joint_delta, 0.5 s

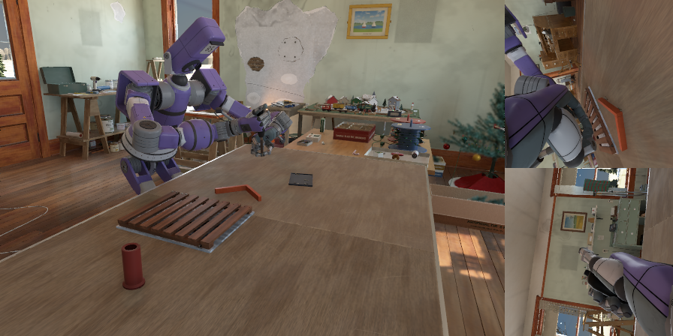R joints 101 32 -87 113 136 56 39, 584 59 1067, 35 79 51, 93 -33 -13, 0, tips 66 95 79, 21 34 77, 5 29 64, -11 28 61. L joints 77 43 -41 99 109 -63 -132, 548 57 876, 63 -62 -46, 73 67 9, 0, tips 18 -41 106, 19 -51 108, 7 -45 63, -10 -43 56. Torso joints 321. Base. Camera 1390 -1004 1237, -62 73 -29, 76 65 2

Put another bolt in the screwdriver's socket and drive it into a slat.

R501500500501502500499500t498501500i500500496m500502497r500501498 L538454499393568377416500t501484485i501508497m500500500r500500500
